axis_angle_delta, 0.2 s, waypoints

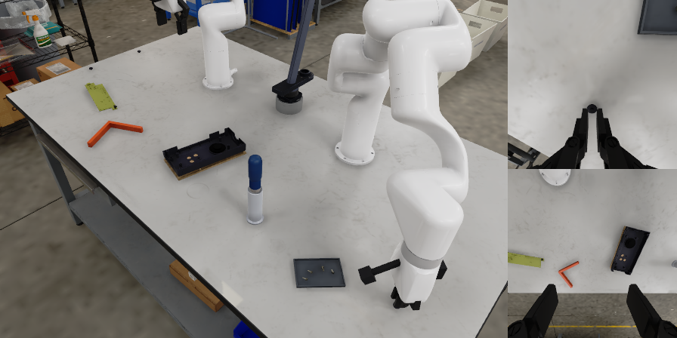R 346 -183 361, 0 0 -100, 0 100 0, 89. L 452 703 43, 0 0 -100, -68 -73 0, 11. Camera 1011 800 818, -54 -52 -66, -70 72 0

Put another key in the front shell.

left position: 0.2 -0.2 -0.5
